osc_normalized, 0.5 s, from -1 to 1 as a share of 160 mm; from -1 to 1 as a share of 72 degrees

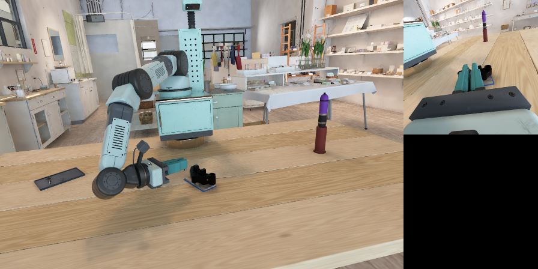R 455 -69 89, -45 89 -7, 89 45 -1, 8. Camera 1149 -133 392, -94 18 -29, 20 98 -6

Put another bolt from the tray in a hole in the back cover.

[0.012, 0.124, -0.082, 0.019, 0.007, -0.031, 0.88]
